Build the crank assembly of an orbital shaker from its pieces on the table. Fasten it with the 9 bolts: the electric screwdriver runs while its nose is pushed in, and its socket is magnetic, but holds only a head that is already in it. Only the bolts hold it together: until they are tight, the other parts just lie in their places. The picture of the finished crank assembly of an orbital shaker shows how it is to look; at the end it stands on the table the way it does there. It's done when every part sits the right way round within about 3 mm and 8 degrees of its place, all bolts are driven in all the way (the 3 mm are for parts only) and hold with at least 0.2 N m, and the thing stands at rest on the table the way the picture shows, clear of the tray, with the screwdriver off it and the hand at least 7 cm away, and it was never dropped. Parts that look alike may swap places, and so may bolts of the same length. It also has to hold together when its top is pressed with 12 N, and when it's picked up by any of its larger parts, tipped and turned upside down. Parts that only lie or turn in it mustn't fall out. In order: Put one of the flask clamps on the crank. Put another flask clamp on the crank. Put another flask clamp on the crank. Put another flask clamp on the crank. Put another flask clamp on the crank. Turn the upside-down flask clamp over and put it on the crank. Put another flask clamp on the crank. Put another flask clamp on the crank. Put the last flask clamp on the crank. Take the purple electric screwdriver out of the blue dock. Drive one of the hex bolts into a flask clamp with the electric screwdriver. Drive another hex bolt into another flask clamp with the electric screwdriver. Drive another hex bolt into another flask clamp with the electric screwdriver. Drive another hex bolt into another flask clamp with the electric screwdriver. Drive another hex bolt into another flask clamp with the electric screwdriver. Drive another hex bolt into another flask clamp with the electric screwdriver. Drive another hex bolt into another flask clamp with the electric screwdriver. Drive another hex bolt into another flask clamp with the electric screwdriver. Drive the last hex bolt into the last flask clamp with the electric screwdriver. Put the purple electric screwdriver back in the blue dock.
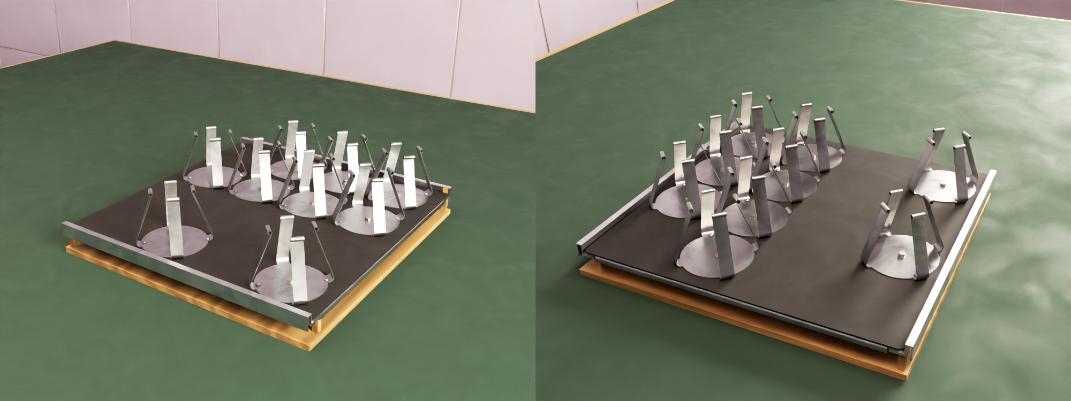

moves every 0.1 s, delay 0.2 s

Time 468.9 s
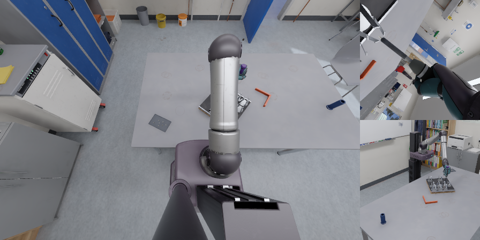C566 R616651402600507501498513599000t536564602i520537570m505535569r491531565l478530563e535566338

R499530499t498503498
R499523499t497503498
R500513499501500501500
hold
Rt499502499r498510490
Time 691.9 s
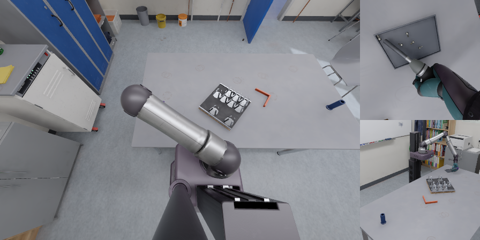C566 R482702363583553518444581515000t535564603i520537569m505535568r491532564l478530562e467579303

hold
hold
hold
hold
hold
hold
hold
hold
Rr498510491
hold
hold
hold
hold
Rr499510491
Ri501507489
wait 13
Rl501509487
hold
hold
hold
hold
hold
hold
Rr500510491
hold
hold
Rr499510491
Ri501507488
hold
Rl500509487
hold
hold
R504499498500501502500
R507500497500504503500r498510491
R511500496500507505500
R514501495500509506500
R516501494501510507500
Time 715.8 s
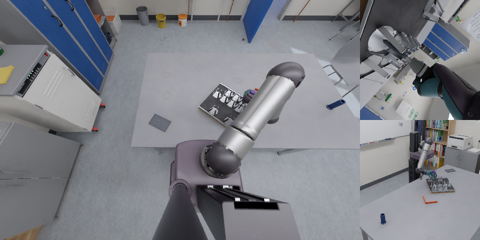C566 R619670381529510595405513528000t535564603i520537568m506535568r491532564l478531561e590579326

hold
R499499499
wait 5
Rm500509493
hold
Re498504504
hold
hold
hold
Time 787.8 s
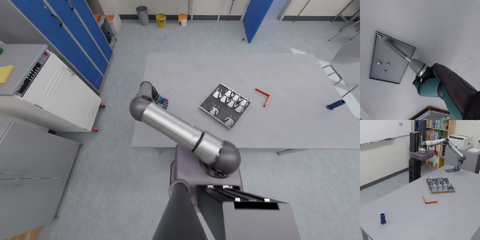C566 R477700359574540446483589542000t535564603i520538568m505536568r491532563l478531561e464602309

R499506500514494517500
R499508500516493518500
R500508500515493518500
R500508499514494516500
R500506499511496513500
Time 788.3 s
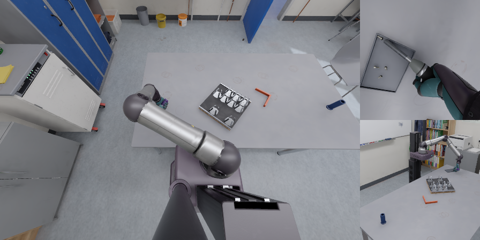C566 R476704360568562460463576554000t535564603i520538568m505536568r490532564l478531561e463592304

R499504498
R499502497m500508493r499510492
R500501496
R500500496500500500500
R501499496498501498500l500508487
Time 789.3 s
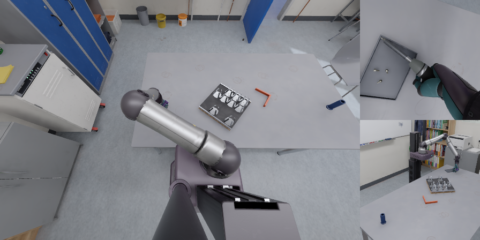C566 R476706359561572467454566559000t535564603i520537568m505536568r491532563l478531561e464585303

R498501501510495508500m500509493
R499500500508496505500r500510492
R500499500505497503500
R501498500501498499500
R503495500496501495500
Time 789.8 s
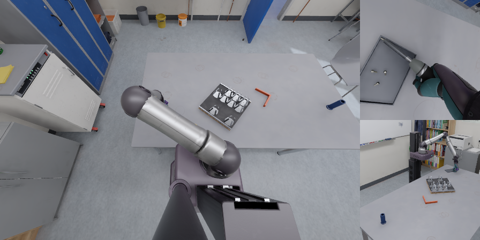C566 R475707360556580477446556562000t535564603i520537568m505536568r491532563l478531561e466581303

R504492500491505490500
R506489499485509484500
R506487498483511481500e490536504
R507488498484510482500r499509492
R507491498488507486500
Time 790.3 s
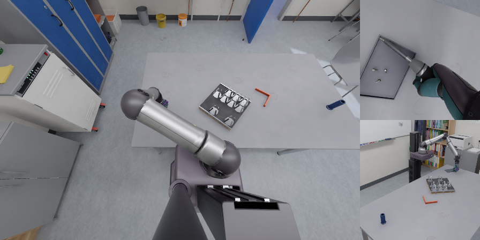C566 R476705360563570465456569558000t535564603i520537568m505536568r491532564l478531561e465585303

R505494499
Rr498509491
hold
hold
hold
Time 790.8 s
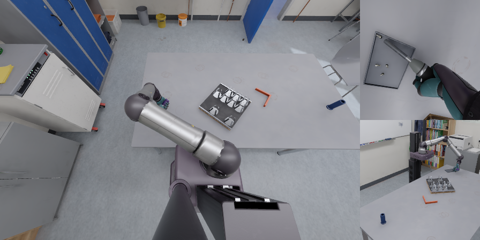C566 R478702359569554452472581551000t535564603i520537568m505536568r491532563l478531561e463594305

Rm500508492
hold
Rr499510492l501508486
hold
hold
hold
hold
hold
Rm500509493
Rl501509487
hold
hold
hold
hold
hold
hold
hold
hold
Ri500507489
hold
hold
Rl500508488
hold
Rm499509493
hold
hold
hold
hold
hold
hold
Ri501507489
hold
hold
hold
Rm500508493
hold
hold
hold
hold
hold
Rl501508487
hold
hold
hold
hold
hold
hold
hold
Rm500508493
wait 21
R499499500501499502500
R498499501502497503500i500507489
R496500503504495505500
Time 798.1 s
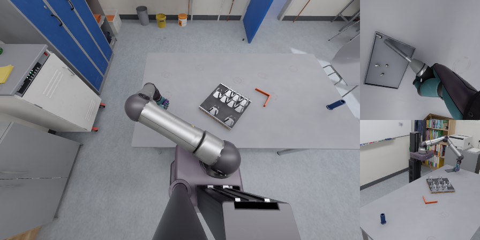C566 R478702359569554452472582551000t535564603i520537568m506536568r491532564l478531561e463594305

R494502504505492507500
R493503505506491508500
R493503506507490509500
R494503506508490509500
R494503506508490509500r499509491
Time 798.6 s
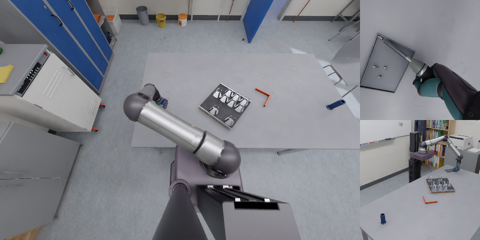C566 R476703361569561461462576552000t535564603i520537568m506536568r491532564l478531561e464592304

R495502506507490509500
R495503505506491508500
R497502503504494506500
R497502500i501507489
hold
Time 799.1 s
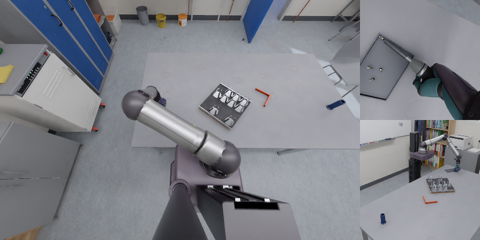C566 R473705364566571476447566552000t535564603i520537568m506536568r491532563l478531561e465587303

hold
hold
hold
hold
Rr499510492
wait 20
Rl500508487
hold
hold
hold
hold
Ri500507490
hold
hold
hold
hold
hold
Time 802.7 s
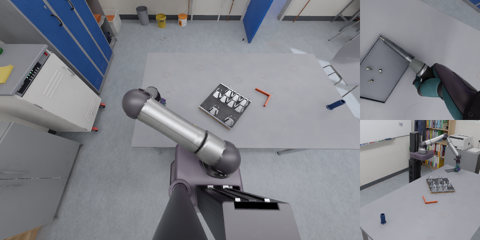C566 R473706364564573478444565552000t535564603i520537568m506536568r491532563l478531561e465586304

Rl501509487
hold
Ri501507490m500509493
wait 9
R500499498
hold
R500499497
R500499497502499501500
R500500498503498503500l500508487
R500500498504498504500
R500501499505498505500
R500500498503499502500i501507489
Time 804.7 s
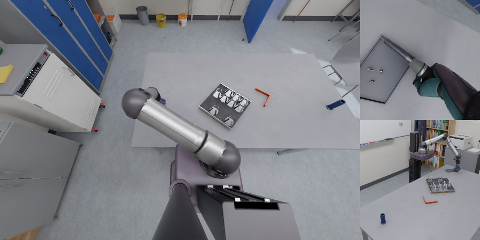C566 R472706364563575480443563552000t535564603i520537568m506536568r491532564l478531561e465585304

R501499498499501498500
R501498497496502493500m499508492
R502497496495503491500
R502495496494504490500
R503495495494505489500
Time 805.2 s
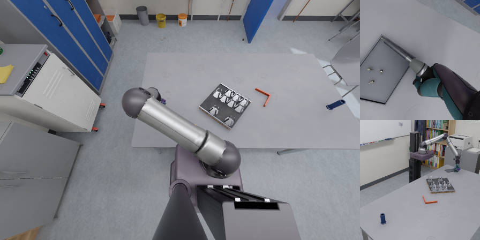C566 R472706364564574479443564552000t535564603i520537568m505536568r491532563l478531561e466584304

R502494495494505489500
R502494496494505489500
R502494496493504489500m500509493
R501494496493504489500
R501494496493505489500l501509487e497525504
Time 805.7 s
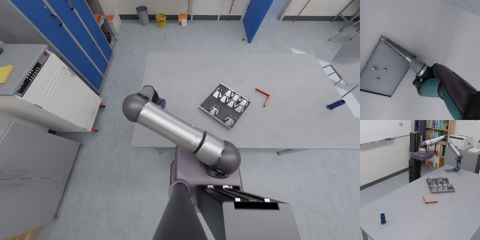C566 R473704362571562467457576550000t535564603i520537568m505536568r491532563l478531561e463591303

R501494496493505489500
R502495497494505490500i500507489
R502495498495504491500
R501496498497503494500
hold
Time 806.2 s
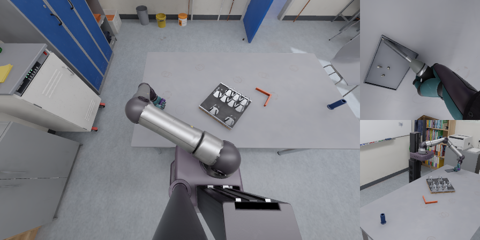C566 R474700360577547457472586544000t535564603i520537568m505536568r491532564l478531561e462598305

hold
hold
R501499499500500500500
Rr498509492
hold
hold
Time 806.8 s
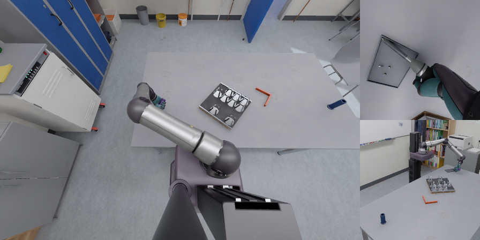C566 R474700360578543454477588542000t535564603i520537568m505536568r491532564l478531561e463600306

hold
hold
hold
hold
hold
Rr499510492l500508487
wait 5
Ri501507489
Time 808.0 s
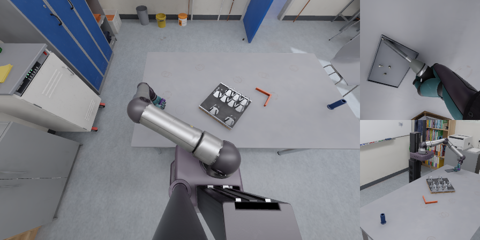C566 R474700360578542454477588541000t535564603i520537568m505536568r491532563l478531561e463600306

Rr499509491
Rm500508493
hold
hold
Rl501508487
hold
hold
hold
hold
hold
hold
Rr500510492
hold
hold
hold
hold
Rr499510492
hold
hold
Rr498509492
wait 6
R501498501
R501497502
R502496505i500507490
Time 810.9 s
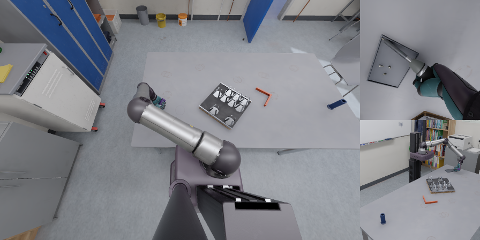C566 R474700360578542454477588541000t535564603i520537568m505536568r491532564l478531561e463600306

R504495506501500500500
R505494507m500509493
R505494505
R503495503
hold
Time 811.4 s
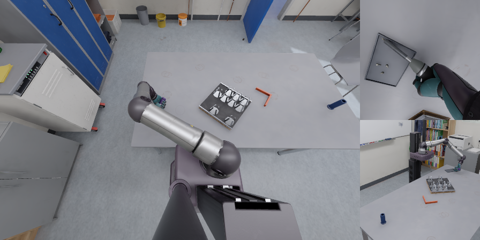C566 R475699362578542454477588542000t535564603i520538568m505536568r491532564l478531561e463601307

R501498500
hold
Ri501507489
Rr499509491
Rl501509487
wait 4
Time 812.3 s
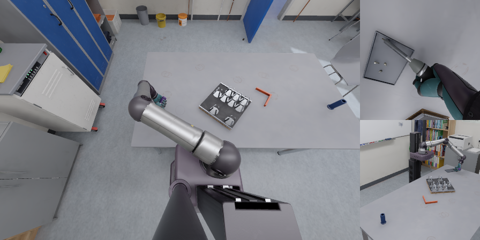C566 R476698363578542454477588542000t535564603i520538568m506536568r491532563l478531561e464600308

hold
Rm500508492
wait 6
Rr499510492l500508487
hold
hold
hold
Rm500509493
hold
hold
hold
Ri500507489
hold
hold
Rm499509493
hold
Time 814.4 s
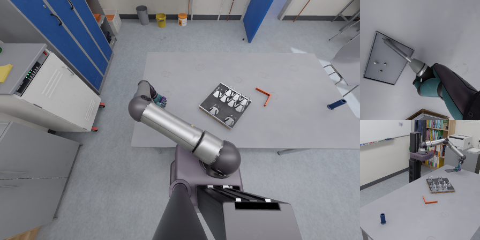C566 R476698363578542454477588542000t535564603i520538568m506536568r491532564l478531561e464600308

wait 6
Rm500508492
hold
hold
Ri501507489l501509487
R502494500500499500500
R504488501
R513482506501496500500
R523479513502493500500
R536479521503489500500
R545480528504486500500
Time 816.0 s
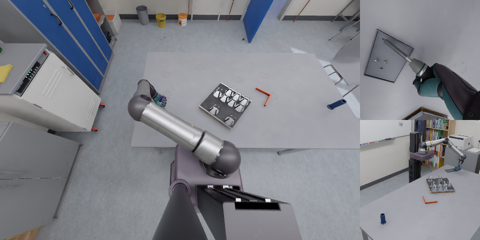C566 R477695363579542455477588542000t535564603i520538568m505536568r491532564l478531561e464598307

R550481532505484499500m500509493e506484503
R552481533506483499500
R552479533507482499500
R551478532509482499500
R551476531510481499500
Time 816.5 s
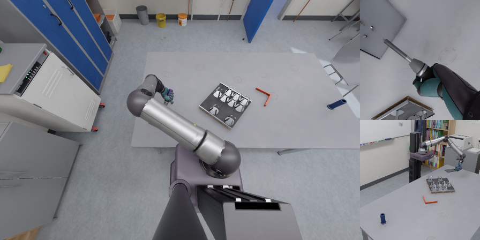C566 R494688375587542473471586541000t535564603i520538568m505536568r491532564l478531561e466590308

R550475529512481499500
R550474527513481499500l500508487
R550473526514481500500i501506488
R551473525516481501500
R551473524517480502500
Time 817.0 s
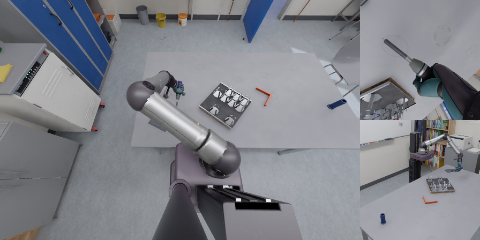C566 R515679389591542502462581544000t535564603i520538568m506536568r491532564l478531561e470581308

R552473523518480503500
R553473522519480504500
R555473520520480505500i500507489
R556472518521480506500e569458529
R557472515522479507500r499509491
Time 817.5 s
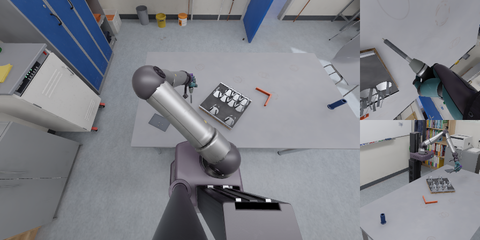C566 R535668400585539536448569550000t535564603i520537568m506536568r491532564l478531561e480567311

R557472514523479508500
R558473512524479510500
R558473511524479512500
R560475510524478514500
R562478509524478515500
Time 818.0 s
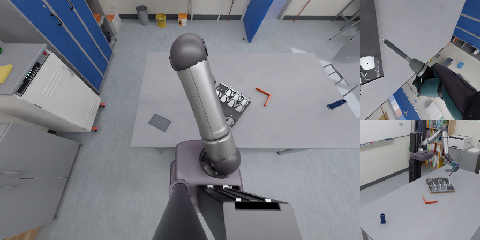C566 R557658409568529568429549550000t535564603i520537568m506536568r491532563l478531561e509554323

R558486506521481515500
R549496503518484513500
R534509501512489510500l501508487
R519521501507493506500r499510494
R508530500
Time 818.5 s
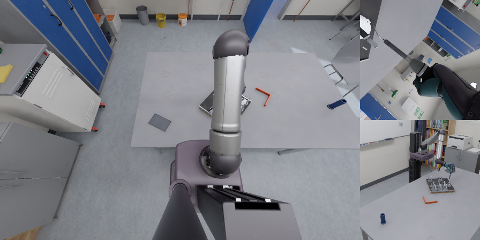C566 R579650413542513590410519539000t535564603i520537568m506536568r491531562l478531561e539561335

R502533499
R500529498r498511494
R500522498
R500513499
R500506499499500500500r499511494
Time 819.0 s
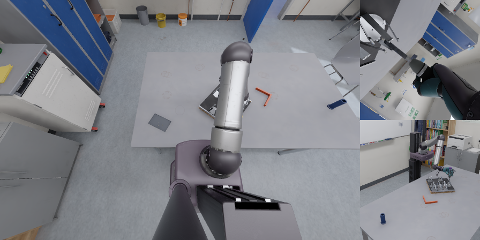C566 R583661413536509593407512535000t535564603i520537568m506536568r491532562l478531561e549573341

hold
hold
hold
Rr498511494
hold
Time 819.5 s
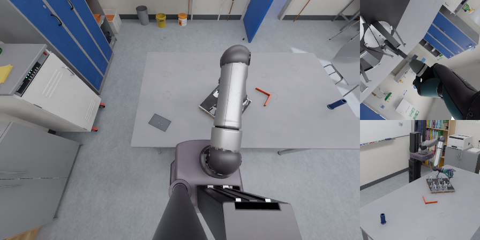C566 R583664413536509593407513535000t535564603i520537568m506536568r491532563l478531561e549576343

Rr498511495
hold
hold
hold
Rm500508492
Rr499510493
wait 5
Rm499509493
R498500499498500500500
R497502499r499510493
R497504499498500499500
R499505499
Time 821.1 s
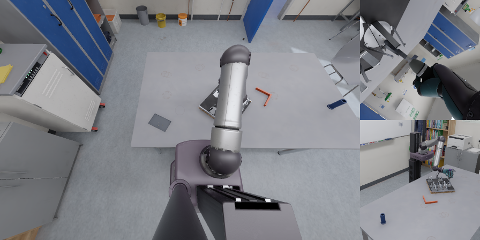C566 R583664413536510593407513535000t535564603i520537568m505536568r491532564l478531561e549576343

R500504500499500500500
hold
R501500500
R501500500m500509493
Rr499510492
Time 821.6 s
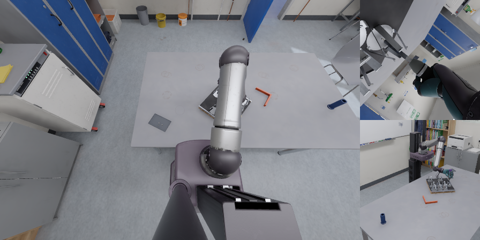C566 R583666414536511593407514534000t535564603i520537568m505536568r491532564l478531561e549577343

R500499500
hold
R499499500
R498499499
R498499498
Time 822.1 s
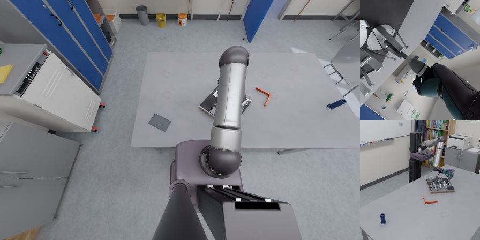C566 R583667414536511593407514534000t535564603i520537568m505536568r491532563l478531561e549577343

R499498497
R501498497
R502499498
hold
hold
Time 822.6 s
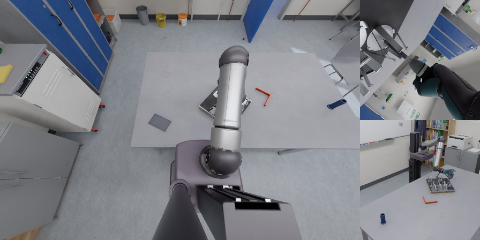C566 R582667414536511593407514534000t535564603i520537568m505536568r491532563l478531561e548577343

R500499499
Ri501507490
hold
hold
hold
hold
hold
Rr498510494
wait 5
Rr499511494
hold
Ri500507489m500508492
hold
hold
hold
hold
R500500498
R500501498r498511495
R500502499i501507489
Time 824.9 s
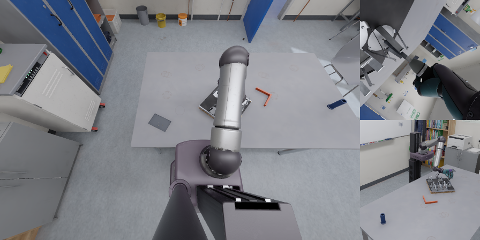C566 R583667413536511593407514534000t535564603i520538568m506536568r491532563l478531561e549577343

R500502499
R499501499
R498501499m500509493
R498502499r499510493
R499501499
R501500500
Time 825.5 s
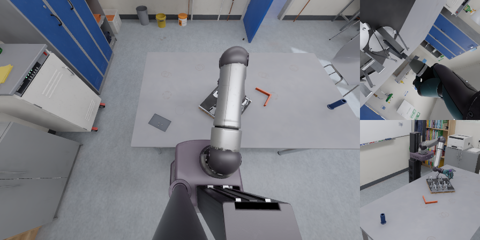C566 R583668414536511593407514534000t535564603i520538568m506536568r490532564l478531561e549578344

R503500500
R503500500
R502500499
R500499497
R499499495
hold
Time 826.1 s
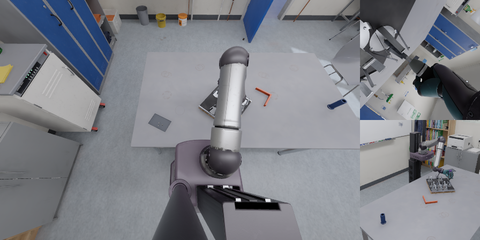C566 R583668414536512593407514534000t535564603i520538568m506536568r491532564l478531561e549578344

R499499497r499510492
R499500500
R499500502i500507489
hold
hold
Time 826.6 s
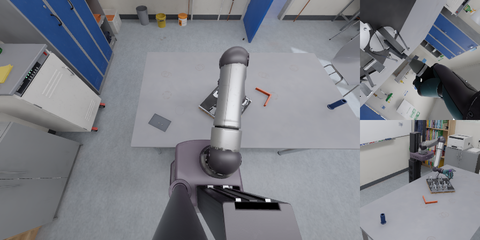C566 R583668413536510593407514535000t535564603i520538568m506536568r491532563l478531561e549578344

hold
R500499499
R500499498
hold
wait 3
R500499499m499508493
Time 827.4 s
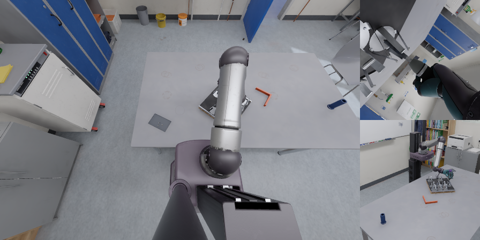C566 R583668414536511593407514534000t535564603i520538568m506536568r491532563l478531561e549578344

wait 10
Ri501507489
Rm500509493
hold
hold
R500500499
R500502498
R500504498
R500505498
R500504499
hold
R500502499
hold
R500502499
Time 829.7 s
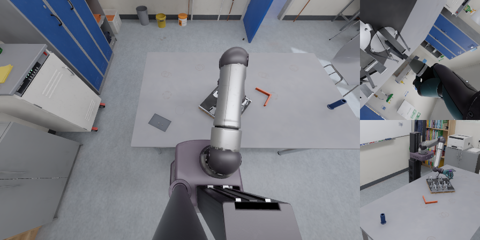C566 R583668414536511593407514534000t535564603i520538568m505536568r491532563l478531561e549579344

hold
hold
hold
hold
hold
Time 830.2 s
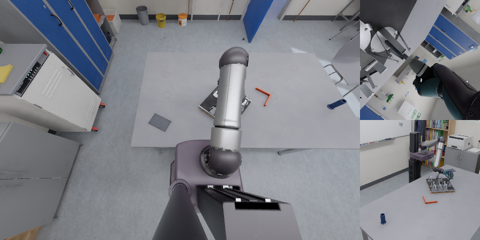C566 R583669414536512593407514534000t535564603i520538568m505536568r491532563l478531561e549579344

R500502498
hold
hold
hold
R500502499
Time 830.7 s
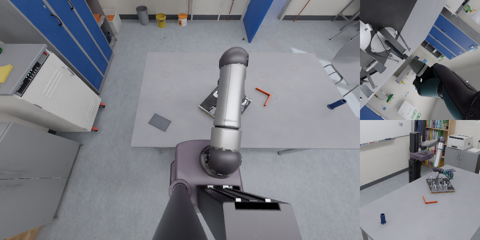C566 R583669414536512593407514534000t535564603i520538568m505536568r491532563l478531561e549579344

Rm500508492
hold
R500502498
Ri500507489l501509487
R500502498
